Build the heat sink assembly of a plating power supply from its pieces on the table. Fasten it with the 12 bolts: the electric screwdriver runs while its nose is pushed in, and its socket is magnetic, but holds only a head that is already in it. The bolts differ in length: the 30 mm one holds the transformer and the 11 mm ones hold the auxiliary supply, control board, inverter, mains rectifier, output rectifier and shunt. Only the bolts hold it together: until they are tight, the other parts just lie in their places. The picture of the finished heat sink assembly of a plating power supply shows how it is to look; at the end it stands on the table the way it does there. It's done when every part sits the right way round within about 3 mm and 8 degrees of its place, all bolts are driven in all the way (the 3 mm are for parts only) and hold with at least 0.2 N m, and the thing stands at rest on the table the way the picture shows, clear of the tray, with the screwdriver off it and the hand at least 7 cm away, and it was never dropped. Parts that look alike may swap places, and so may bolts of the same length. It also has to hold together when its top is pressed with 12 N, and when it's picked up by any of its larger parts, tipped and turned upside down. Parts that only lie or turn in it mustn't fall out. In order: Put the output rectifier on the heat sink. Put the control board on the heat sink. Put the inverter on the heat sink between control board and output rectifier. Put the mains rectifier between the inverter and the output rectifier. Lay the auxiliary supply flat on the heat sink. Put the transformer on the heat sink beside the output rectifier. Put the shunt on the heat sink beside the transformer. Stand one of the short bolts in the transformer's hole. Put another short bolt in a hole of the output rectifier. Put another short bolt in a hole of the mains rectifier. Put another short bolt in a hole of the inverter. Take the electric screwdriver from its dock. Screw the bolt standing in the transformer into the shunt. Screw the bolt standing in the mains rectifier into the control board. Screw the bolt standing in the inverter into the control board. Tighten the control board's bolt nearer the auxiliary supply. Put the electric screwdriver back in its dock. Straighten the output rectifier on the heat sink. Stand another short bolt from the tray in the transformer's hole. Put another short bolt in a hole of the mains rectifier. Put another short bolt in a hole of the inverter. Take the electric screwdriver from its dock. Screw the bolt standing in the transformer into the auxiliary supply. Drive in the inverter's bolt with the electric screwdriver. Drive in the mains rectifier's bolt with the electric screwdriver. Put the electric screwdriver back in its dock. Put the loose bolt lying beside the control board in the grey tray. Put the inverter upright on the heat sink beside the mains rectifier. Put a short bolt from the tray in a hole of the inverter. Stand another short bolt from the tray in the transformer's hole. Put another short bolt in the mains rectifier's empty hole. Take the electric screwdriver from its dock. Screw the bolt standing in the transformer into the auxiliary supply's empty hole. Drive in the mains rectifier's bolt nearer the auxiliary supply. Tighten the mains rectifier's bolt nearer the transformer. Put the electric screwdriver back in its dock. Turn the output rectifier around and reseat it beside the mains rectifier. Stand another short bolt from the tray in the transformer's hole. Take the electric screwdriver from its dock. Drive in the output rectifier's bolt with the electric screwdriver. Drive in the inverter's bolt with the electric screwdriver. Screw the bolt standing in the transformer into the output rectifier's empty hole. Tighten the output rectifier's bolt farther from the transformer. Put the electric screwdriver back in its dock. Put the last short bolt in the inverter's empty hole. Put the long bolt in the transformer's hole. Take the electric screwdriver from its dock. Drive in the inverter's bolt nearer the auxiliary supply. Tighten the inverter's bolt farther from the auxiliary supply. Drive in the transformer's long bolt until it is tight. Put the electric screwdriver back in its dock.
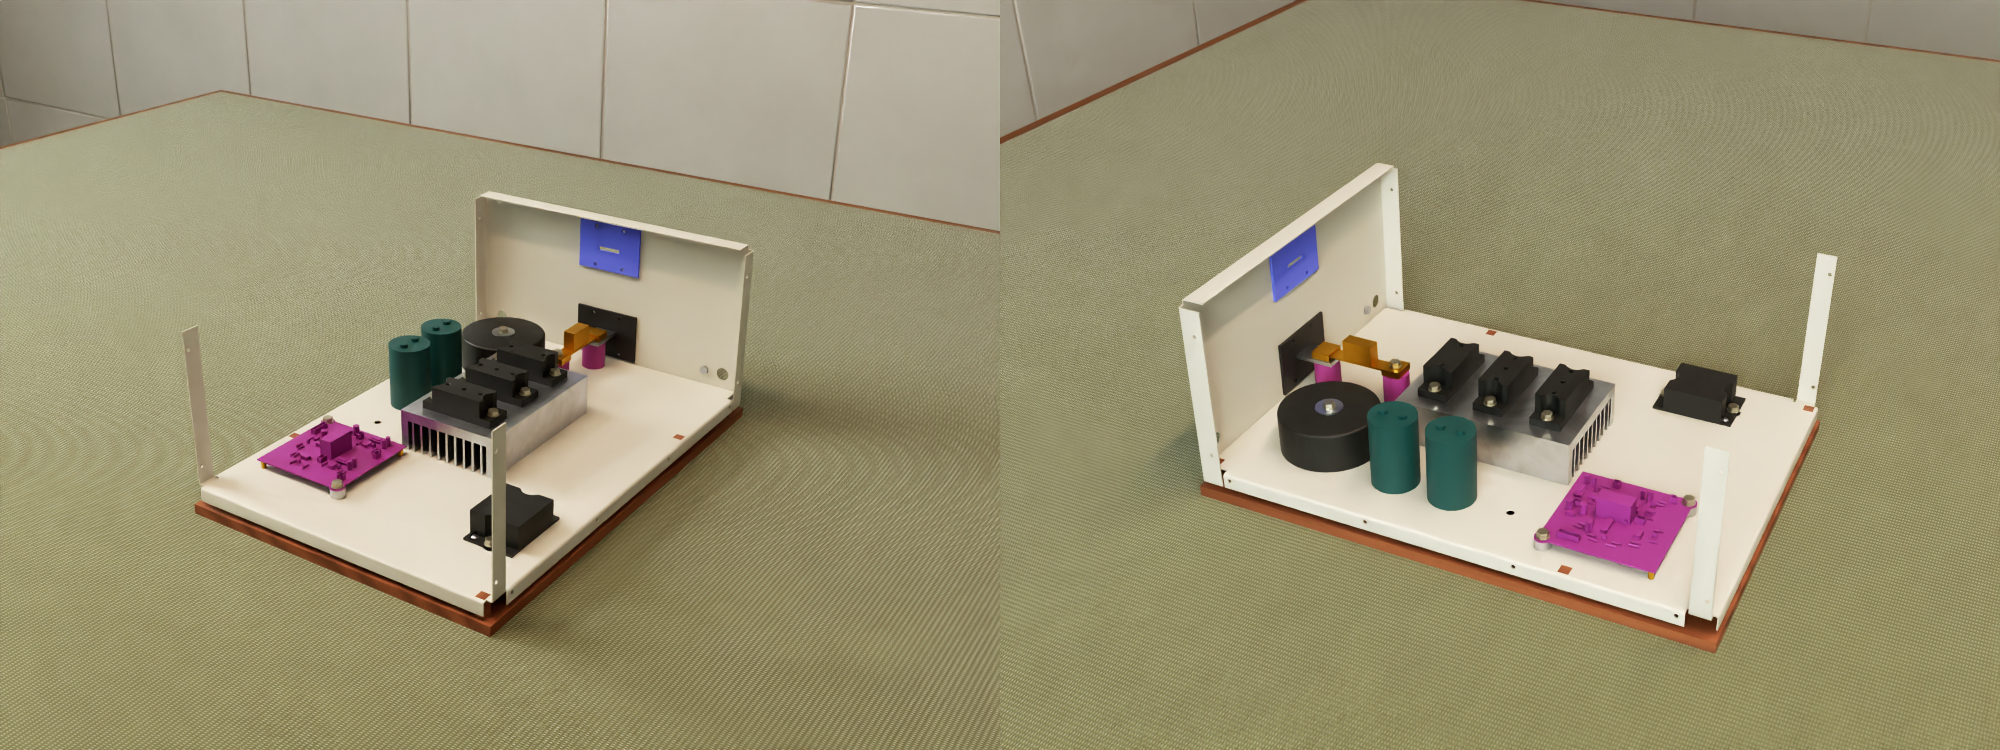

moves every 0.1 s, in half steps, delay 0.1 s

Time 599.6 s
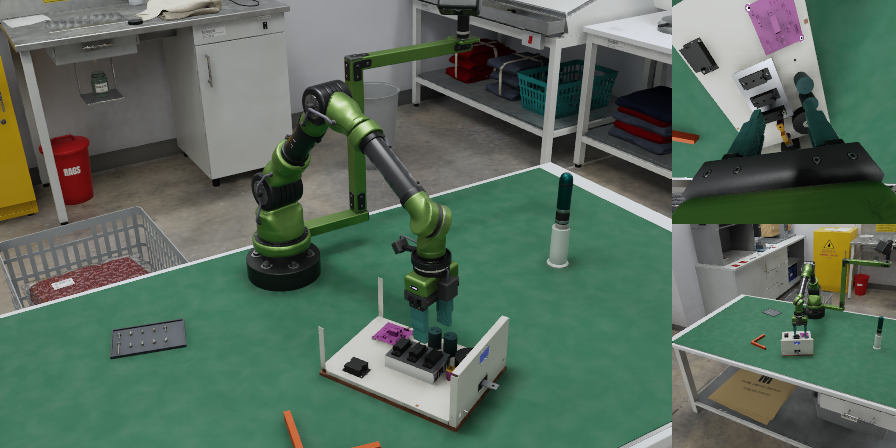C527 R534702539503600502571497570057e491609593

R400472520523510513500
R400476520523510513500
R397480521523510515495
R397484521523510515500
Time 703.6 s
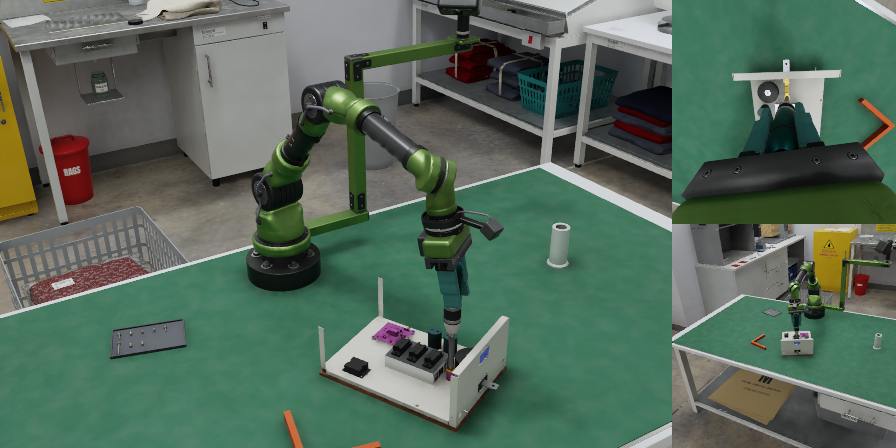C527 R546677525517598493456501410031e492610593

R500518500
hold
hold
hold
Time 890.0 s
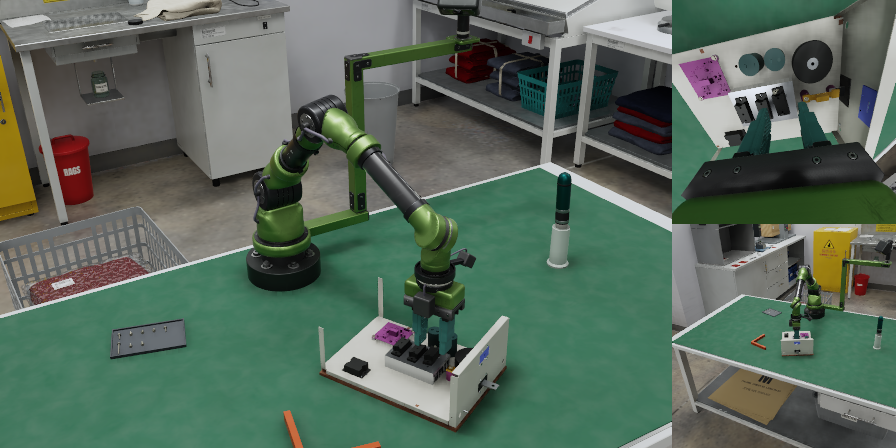C527 R536705532499600500582501442040e491615585

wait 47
R500500500500504500500
R500500500500510500500
R500500500500520500500
R501500502500528500507
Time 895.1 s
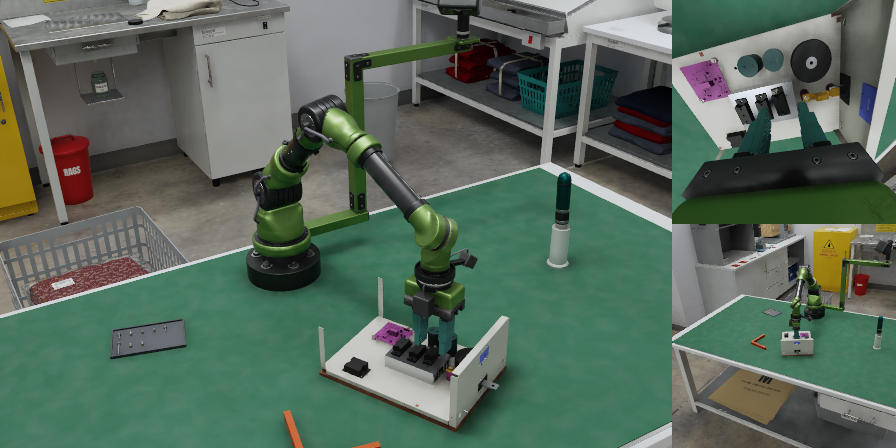C527 R536705532499600500579501438040e491615585

R501502502500532500500
R500502500500534500500
R500502500500534500500
R499502502500536500504
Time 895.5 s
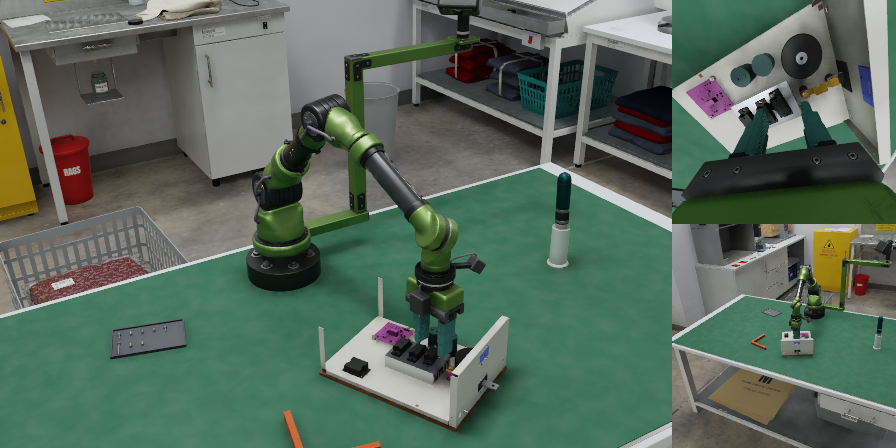C527 R537705532499600500562501421047e492615586

R499502502500536500500
R500502500500534500500
R500502500500534500500
R499502502500536500504
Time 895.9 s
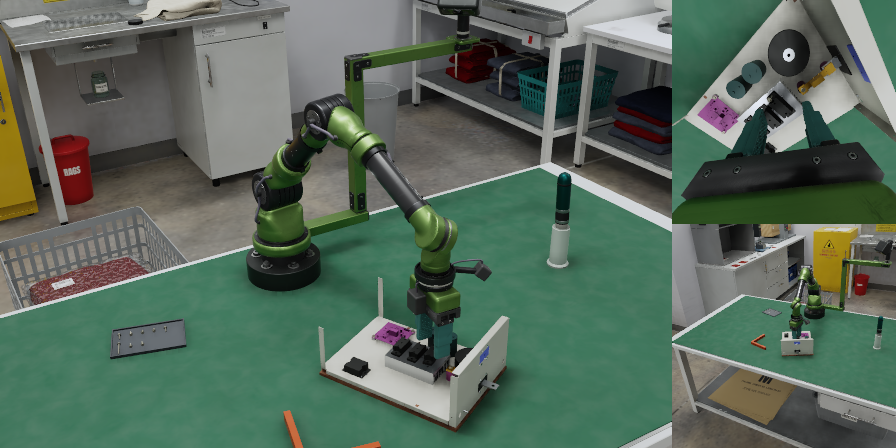C527 R537706532499600500539501408051e493615587

R501500502500536500500
R499500502500534500500
R499502502500534500500
R499502502500534500500
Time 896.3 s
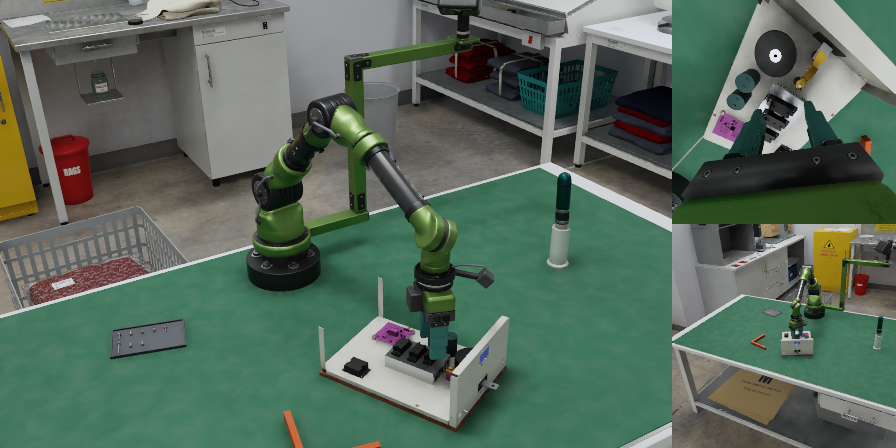C527 R537706533499600501514501401055e495615588

R502502501500536500500
R500502500500536500500
R499502502500534500500
R499502504500534500500
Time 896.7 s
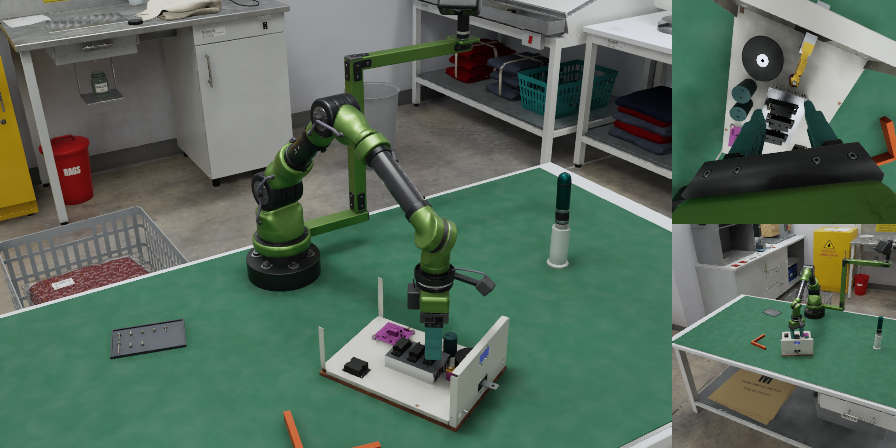C527 R537706533499600501487501401055e496615589

R499502502500536500500
R499500502500534500500
R499500502500532500500
R500500500498526499500
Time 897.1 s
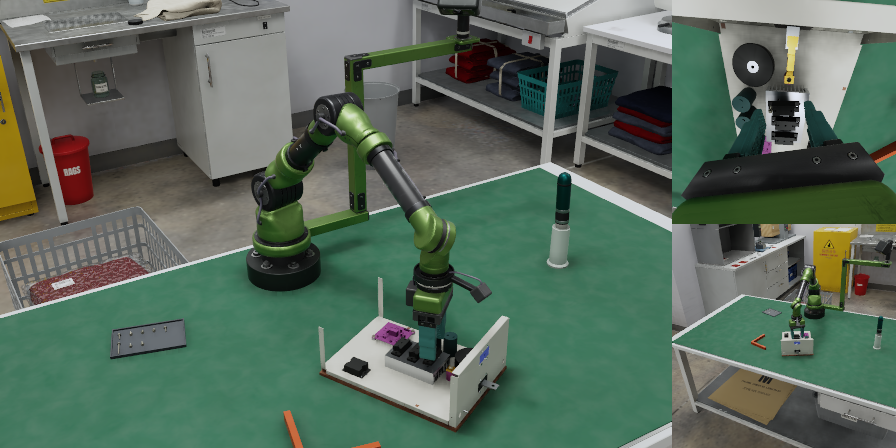C527 R537707533500600501462501407055e498615590

R502500501500518500500
R500500500500512500500
hold
hold
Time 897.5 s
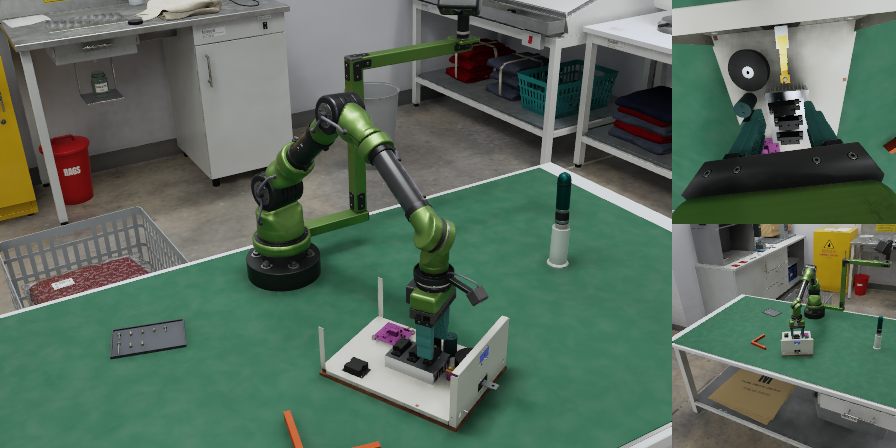C527 R537707533500600501451501413055e498615591

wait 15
R500502500
R500506500
R499514502
R499522502499502502500e500508492
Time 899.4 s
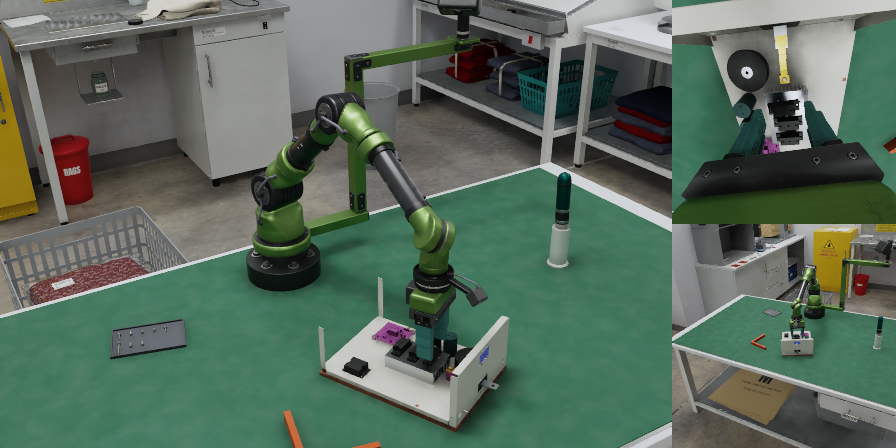C527 R537707533500600501451501413055e499615591

R499526502
R500520500
R502512501
hold
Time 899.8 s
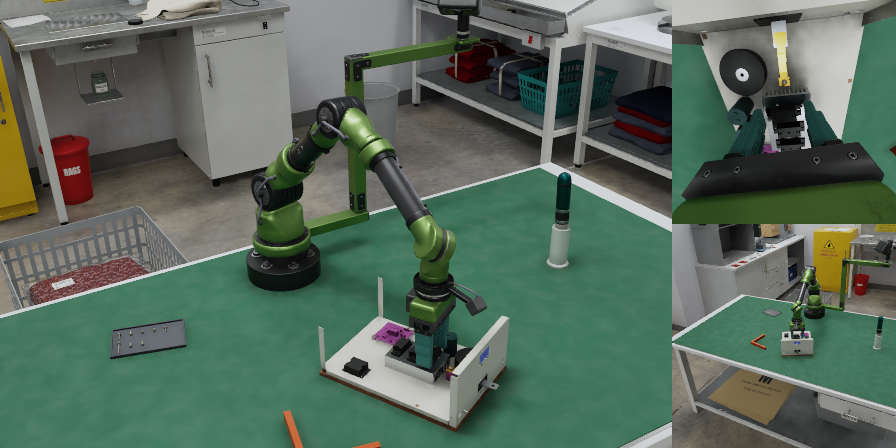C527 R537712533499600501450500413055e499617590

R500502500
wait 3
R500500500500500500497
hold
hold
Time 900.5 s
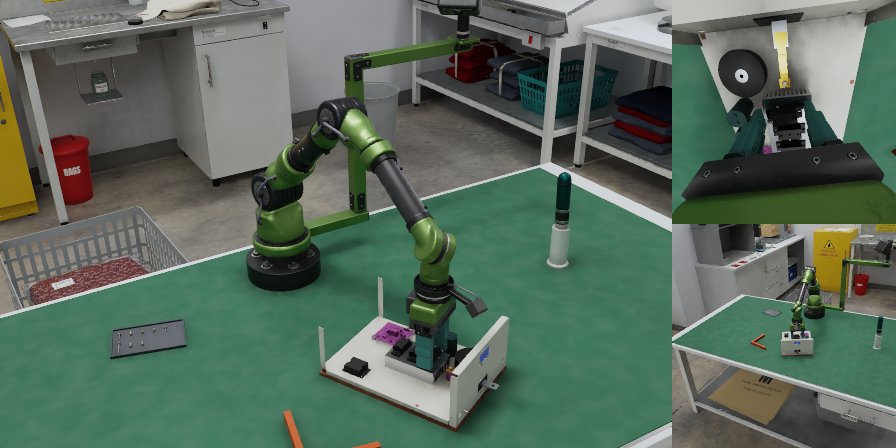C527 R537713533499600500450500413055e499617589

hold
R500500500500500500497
hold
R500500500500500500497
